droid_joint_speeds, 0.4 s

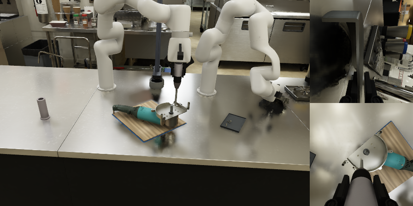R joints 40 17 13 89 -13 68 57, 454 110 285, 19 0 -98, 0 -100 0, 38. L joints -42 17 -1 144 -84 66 -111, 186 718 67, -60 69 -41, -27 31 91, 9. Camera 1468 48 674, -88 -3 -48, -5 100 3

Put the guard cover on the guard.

[0.00, 0.00, 0.00, 0.00, 0.00, 0.00, 0.00, 1.00, 0.00, 0.00, 0.00, 0.00, 0.00, 0.00, 0.00, 1.00]
